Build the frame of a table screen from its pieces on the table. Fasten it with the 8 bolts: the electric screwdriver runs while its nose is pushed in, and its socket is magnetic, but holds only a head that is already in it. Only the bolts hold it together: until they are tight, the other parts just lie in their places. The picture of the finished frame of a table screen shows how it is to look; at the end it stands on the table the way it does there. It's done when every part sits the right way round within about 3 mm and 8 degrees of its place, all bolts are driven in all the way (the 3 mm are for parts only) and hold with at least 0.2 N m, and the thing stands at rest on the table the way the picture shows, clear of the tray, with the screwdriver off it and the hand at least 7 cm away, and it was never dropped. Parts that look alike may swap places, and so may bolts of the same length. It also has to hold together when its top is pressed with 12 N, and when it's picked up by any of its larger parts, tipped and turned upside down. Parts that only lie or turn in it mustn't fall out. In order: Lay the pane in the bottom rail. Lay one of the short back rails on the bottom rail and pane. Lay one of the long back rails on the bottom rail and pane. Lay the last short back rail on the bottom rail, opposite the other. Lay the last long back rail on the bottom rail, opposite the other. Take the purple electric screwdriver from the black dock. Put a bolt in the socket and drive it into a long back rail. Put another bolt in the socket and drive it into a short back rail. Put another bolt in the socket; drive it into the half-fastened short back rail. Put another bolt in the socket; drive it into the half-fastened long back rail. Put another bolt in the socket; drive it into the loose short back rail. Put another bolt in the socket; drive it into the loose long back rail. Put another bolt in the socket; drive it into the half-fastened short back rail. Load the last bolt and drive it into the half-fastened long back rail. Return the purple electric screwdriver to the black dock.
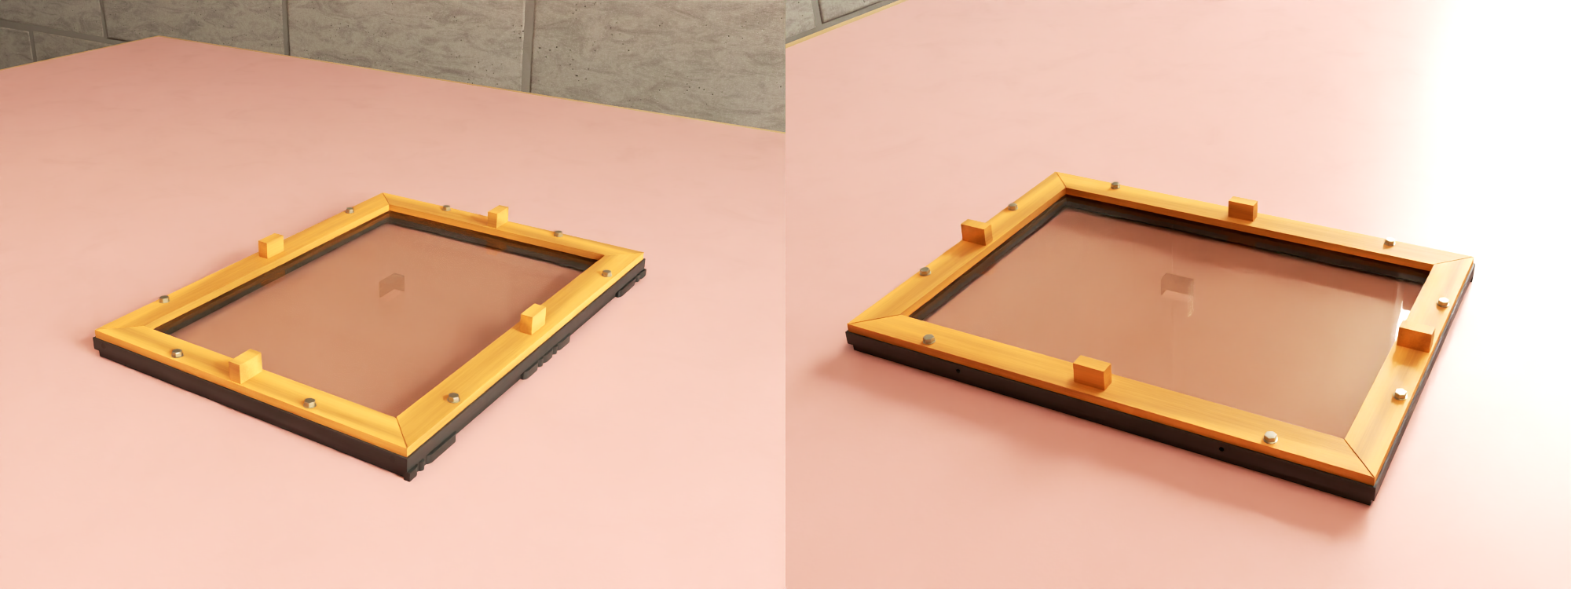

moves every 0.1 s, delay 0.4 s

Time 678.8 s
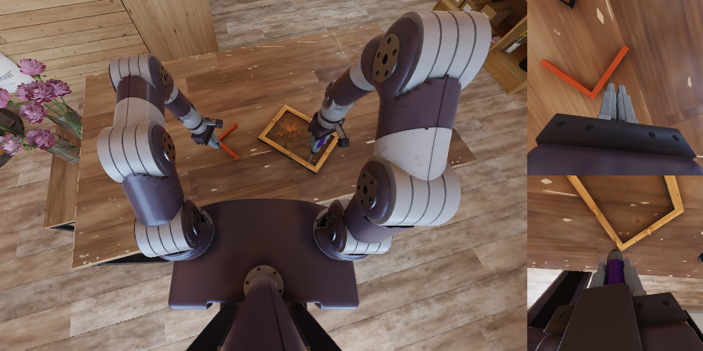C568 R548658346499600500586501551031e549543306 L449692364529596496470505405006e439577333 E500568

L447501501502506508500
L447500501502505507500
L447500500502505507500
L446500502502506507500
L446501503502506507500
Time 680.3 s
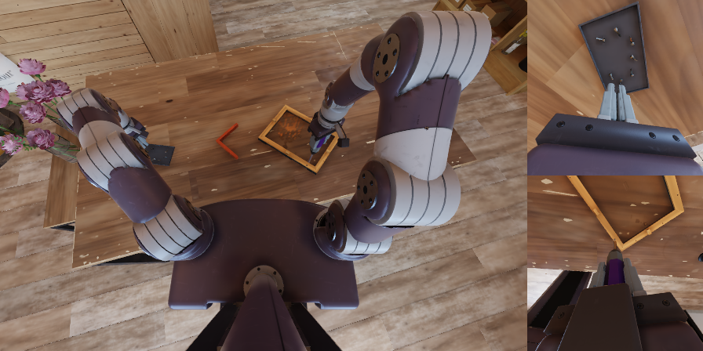C568 R549658346499600500586501551031e549543306 L370697366498600502443500418006e406593325 E500568

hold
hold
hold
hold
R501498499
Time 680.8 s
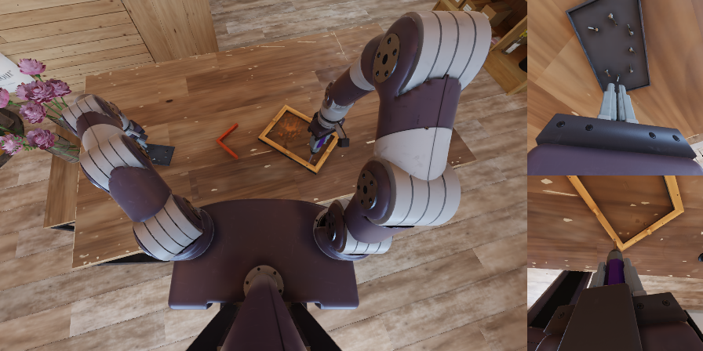C568 R549658346499600500586501551031e549543306 L368700366496600502443500418006e405597325 E500568

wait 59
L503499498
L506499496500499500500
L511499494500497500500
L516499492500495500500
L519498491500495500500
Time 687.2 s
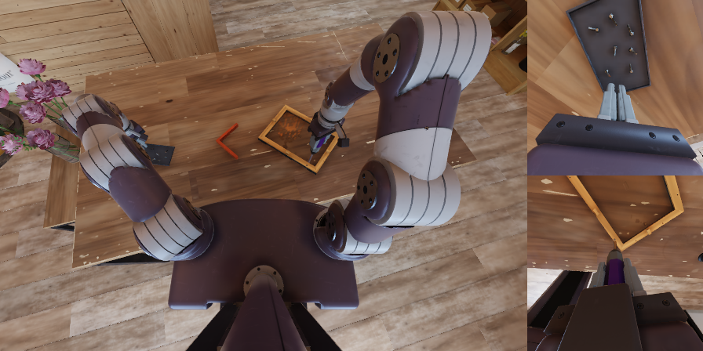C568 R549657346499600500586501551031e549543306 L368700367496600503443500418006e405597325 E500568

L520498491501495500500
L518499492501496500500
L513499494500497500500
L508499496
hold
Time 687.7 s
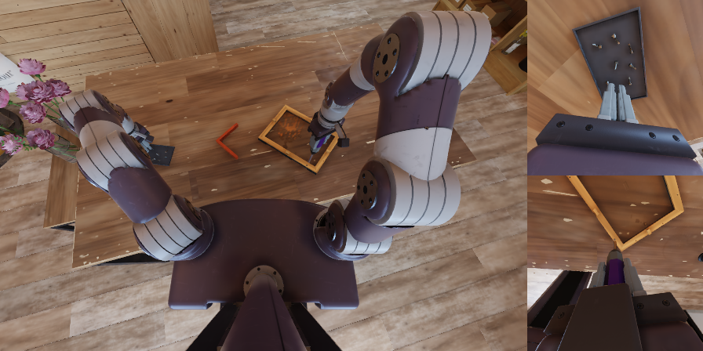C568 R549658346499600500586501551031e549543306 L374700364496600502448500415006e407592325 E500568

hold
hold
hold
hold
hold
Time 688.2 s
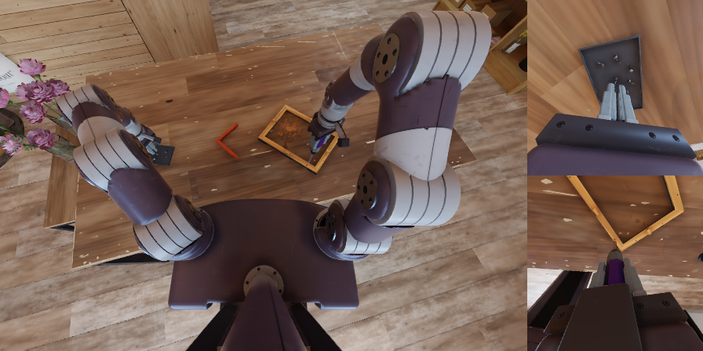C568 R549658346499600500586501551031e549543306 L380700361496600503452500412006e410589325 E500568

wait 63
L500501500
L500503500
L500507500500501500500
L500510500
L501510499
L500508499
L500505499
hold
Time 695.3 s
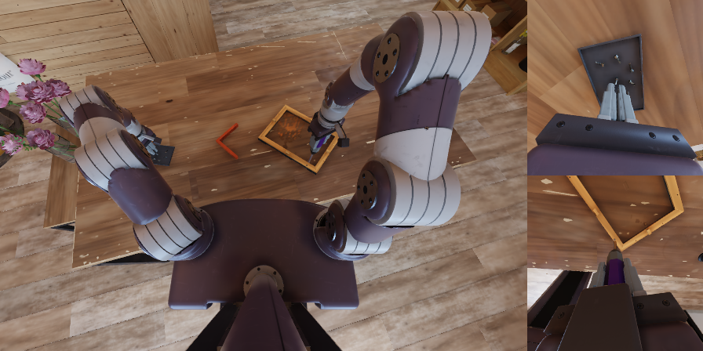C568 R549657346499600500586501551031e549543306 L379702362496600502451500413006e409591325 E500568

L501500499
L501500499500501500494
hold
hold
hold
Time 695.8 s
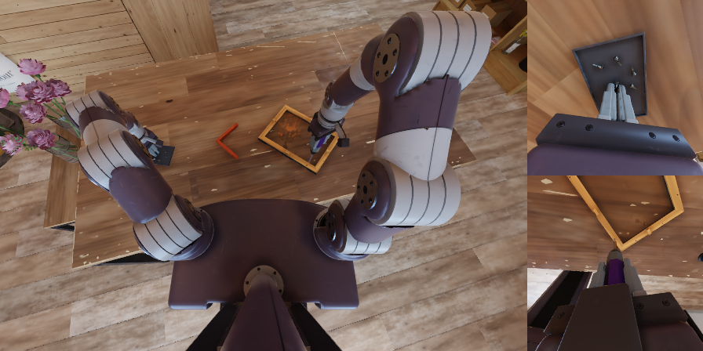C568 R549658346499600500586501551031e549543306 L379706362496600503451500413006e409594326 E500568

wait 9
R499498499 L501499499
R497497498500501502500 L501496499
R492496496499503504500 L502491499
R487495494498505505500 L504485498500499499500
R483495493498507507500 L511481496499498498500
